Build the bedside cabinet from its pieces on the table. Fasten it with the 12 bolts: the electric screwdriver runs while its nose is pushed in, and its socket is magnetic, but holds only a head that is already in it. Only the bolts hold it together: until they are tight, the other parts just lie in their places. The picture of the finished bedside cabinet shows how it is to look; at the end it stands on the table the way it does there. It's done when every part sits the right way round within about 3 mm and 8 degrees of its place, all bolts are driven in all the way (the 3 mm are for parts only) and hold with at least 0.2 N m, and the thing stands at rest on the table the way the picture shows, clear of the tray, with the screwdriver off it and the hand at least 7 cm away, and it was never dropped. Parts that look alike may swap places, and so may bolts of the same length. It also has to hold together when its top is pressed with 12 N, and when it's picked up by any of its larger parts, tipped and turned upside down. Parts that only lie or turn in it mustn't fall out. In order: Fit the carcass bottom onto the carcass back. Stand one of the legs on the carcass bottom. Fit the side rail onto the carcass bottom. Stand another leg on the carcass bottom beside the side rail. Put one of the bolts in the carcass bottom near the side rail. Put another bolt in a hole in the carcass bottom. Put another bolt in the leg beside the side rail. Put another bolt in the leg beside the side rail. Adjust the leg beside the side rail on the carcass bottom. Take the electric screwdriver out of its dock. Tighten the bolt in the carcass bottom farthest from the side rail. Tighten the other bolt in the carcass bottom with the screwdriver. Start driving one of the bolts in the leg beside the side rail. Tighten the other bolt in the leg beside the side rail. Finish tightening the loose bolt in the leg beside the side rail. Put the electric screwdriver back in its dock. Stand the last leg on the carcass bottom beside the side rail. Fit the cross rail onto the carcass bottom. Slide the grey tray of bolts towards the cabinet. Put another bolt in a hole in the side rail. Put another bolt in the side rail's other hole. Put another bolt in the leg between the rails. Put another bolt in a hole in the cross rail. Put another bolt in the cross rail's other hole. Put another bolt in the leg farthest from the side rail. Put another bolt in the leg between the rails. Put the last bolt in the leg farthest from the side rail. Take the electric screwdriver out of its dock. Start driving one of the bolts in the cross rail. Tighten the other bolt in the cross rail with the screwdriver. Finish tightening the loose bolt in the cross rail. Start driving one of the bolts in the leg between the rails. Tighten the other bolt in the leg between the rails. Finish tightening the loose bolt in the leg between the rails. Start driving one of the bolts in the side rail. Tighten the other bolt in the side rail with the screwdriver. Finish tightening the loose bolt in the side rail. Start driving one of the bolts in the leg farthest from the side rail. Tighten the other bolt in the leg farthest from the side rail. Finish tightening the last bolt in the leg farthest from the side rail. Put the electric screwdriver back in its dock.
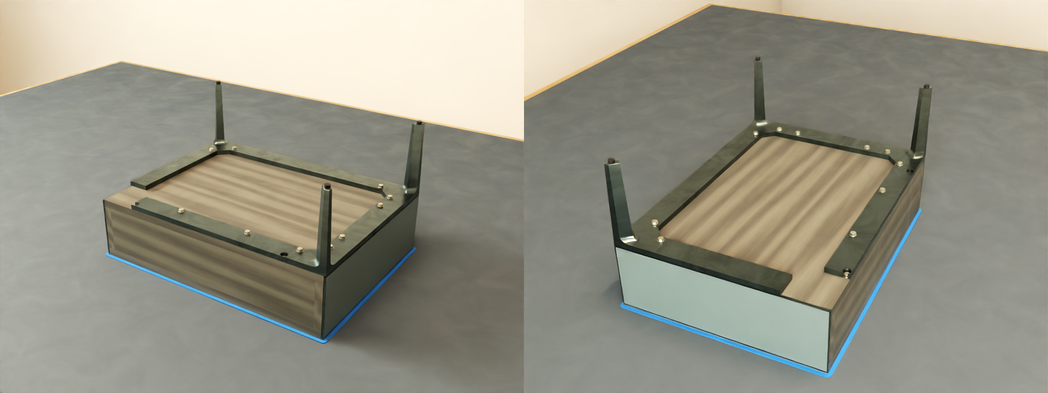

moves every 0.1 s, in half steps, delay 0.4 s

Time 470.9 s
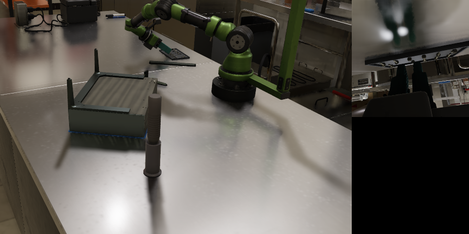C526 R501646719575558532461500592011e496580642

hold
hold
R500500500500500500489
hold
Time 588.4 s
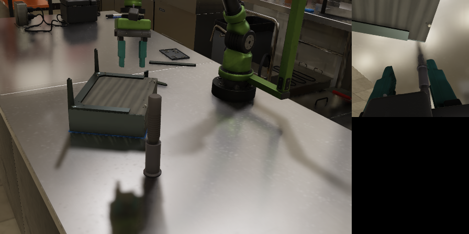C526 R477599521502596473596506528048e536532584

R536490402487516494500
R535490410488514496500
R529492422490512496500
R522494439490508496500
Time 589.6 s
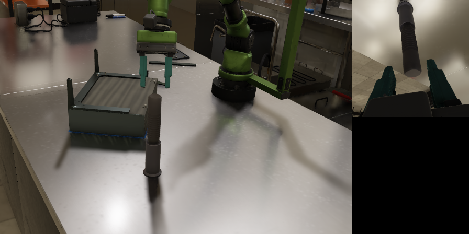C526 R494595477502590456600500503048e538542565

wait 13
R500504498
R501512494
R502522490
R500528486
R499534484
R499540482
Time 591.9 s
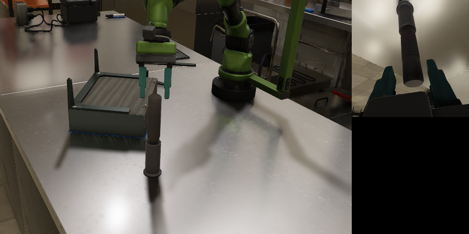C526 R494602473501590456600500503048e537544563

R499530484
R500524488
R501518492
R501510494
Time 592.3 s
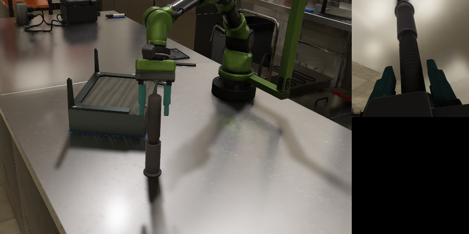C526 R494611469502590456600500503048e536549559

R501504496
R500502498
hold
R500500500500500500460
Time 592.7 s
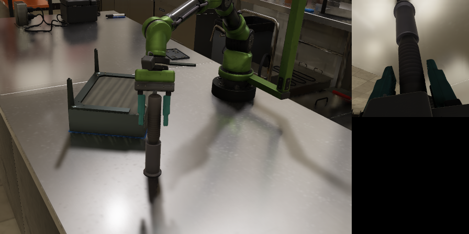C526 R494616467501590456600500503048e535552556

R500500500500500500460
R500500500500500500460
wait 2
R500500500502500500490
R500500500502500500490
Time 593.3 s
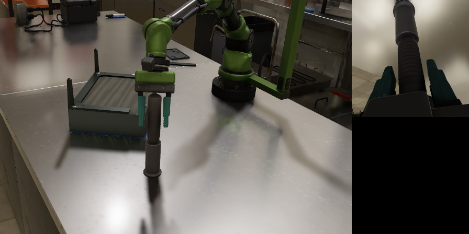C526 R494616466501590456600500503048e535553556

R500500502500500500490
hold
hold
hold
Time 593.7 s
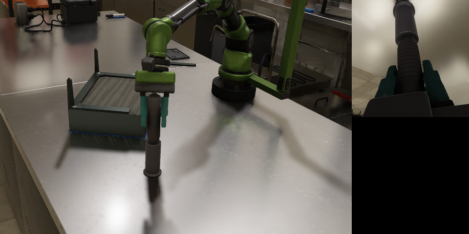C526 R494616466501590456600500503037e535553556

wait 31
R500498500
R500494500
R500486502
R500474502
R500462500
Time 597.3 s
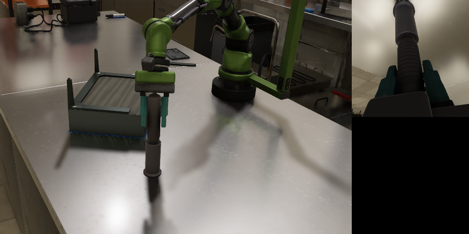C526 R494616466502590456600500503037e535553556

R502454498
R500450498
R500448500
R500448502
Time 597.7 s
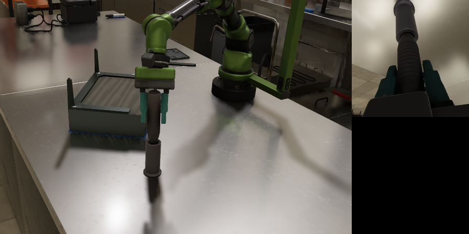C526 R494613467502590456600500503037e535552556

R502450500
R502452502
R499456506498498500500
R495462519496494499500
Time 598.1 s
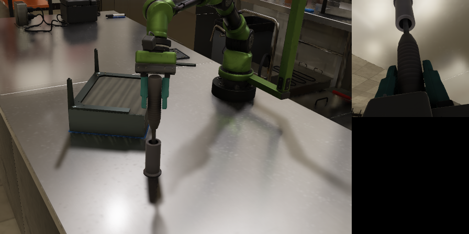C526 R494603467501590456600500503037e536552557

R490474537494490499500
R487486557492488497500
R486498577492484497500
R485502591494484497500
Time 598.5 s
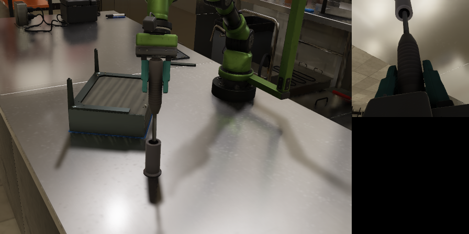C526 R494593468502589455600500504037e536551557

R487504595496484497500
R488506597500486498500
R488506597502488498500
R492506598504490501500
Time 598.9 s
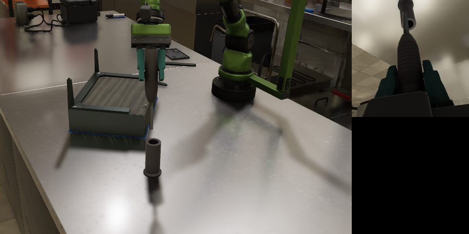C526 R491591481508587451599499514037e535541568

R493508596508492503500
R494508590508492503500
R494504578508494503500
R496500562508496503500
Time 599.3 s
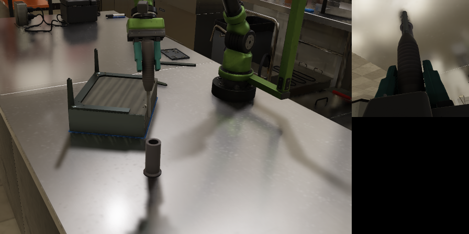C526 R488593502513586451597498524037e536533581

R497500542
R498500524
R498500510502500500500
hold
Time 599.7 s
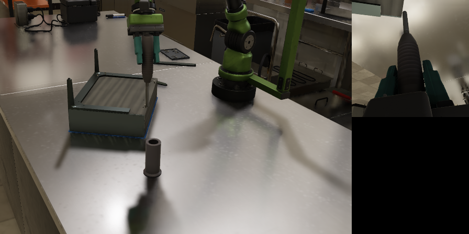C526 R487594520513589456596500528037e540528590

hold
hold
hold
hold
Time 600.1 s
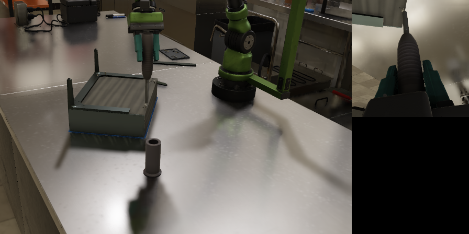C526 R487594525513590458596500529037e542527593

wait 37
R496504499
R494508499
R496512499
R498512502
R500514502
R498512500
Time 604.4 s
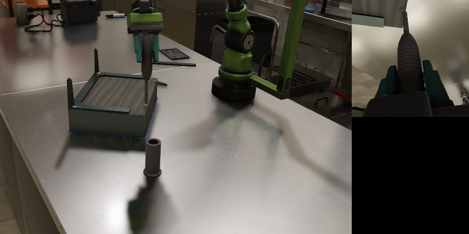C526 R487595524513590458596500529037e541527592

R498516500
R500514500
R500512500
R500514500
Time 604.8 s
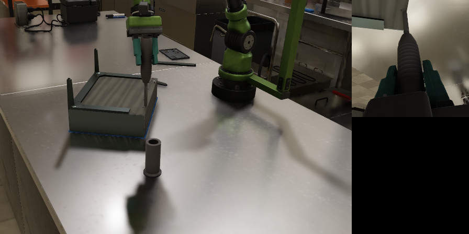C526 R486597524513590458596500529037e541527592

hold
R500516500
hold
hold
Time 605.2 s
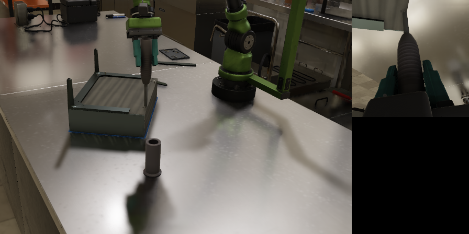C526 R486598524513590458596499529037e540527591

hold
hold
hold
hold
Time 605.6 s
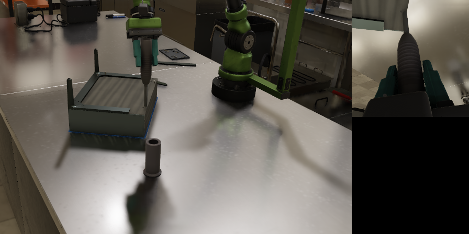C526 R486598524513590458596499529037e540527591

hold
hold
R500514500
R500516500
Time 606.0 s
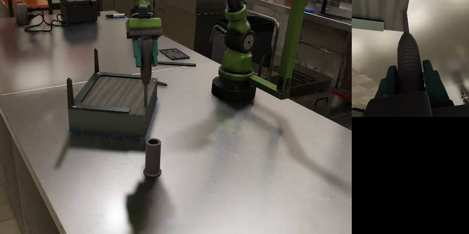C526 R486598524513590458596499529037e540527591

hold
hold
R500516500
hold
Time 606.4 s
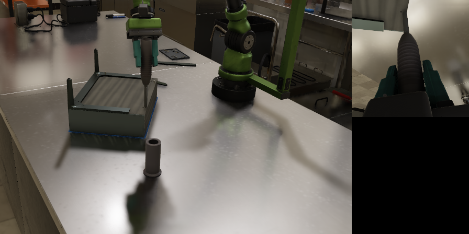C526 R486599524513590458596500529037e540527591

hold
R500516500
hold
R500516500
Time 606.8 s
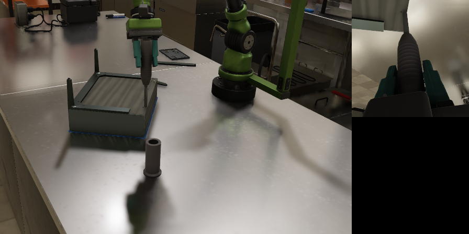C526 R486599524513590458596500529037e540527591

hold
R500516500
hold
R500516500
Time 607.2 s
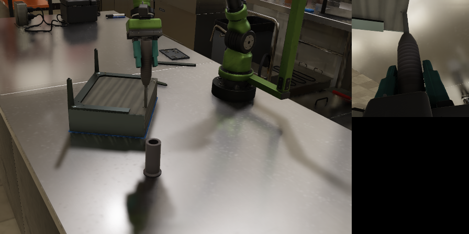C526 R486599524513590458596500529037e540527591

hold
R500516500
hold
R500516500
